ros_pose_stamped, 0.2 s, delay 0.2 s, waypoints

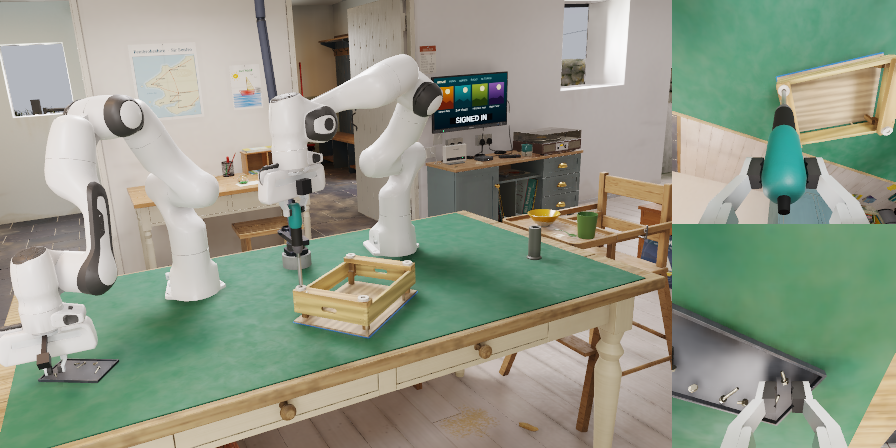R 405 -746 21, 0 0 -100, -6 -100 0, 13. L 433 -138 310, 0 0 -100, -40 92 0, 35. Camera 1746 -580 650, -89 37 -27, 40 91 -6
right_pose: {position: {x: 0.4046, y: -0.7456, z: 0.0209}, orientation: {x: -1.000, y: 0.029, z: 0.002, w: 0.001}}
right_gripper: {position: 0.0126}
left_pose: {position: {x: 0.4331, y: -0.1381, z: 0.3102}, orientation: {x: -0.204, y: 0.979, z: 0.000, w: 0.001}}
left_gripper: {position: 0.0346}

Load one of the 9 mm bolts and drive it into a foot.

right_pose: {position: {x: 0.4042, y: -0.7464, z: 0.0161}, orientation: {x: -1.000, y: 0.029, z: 0.002, w: 0.000}}
left_pose: {position: {x: 0.4324, y: -0.1387, z: 0.3075}, orientation: {x: -0.204, y: 0.979, z: 0.000, w: 0.002}}
left_gripper: {position: 0.0247}
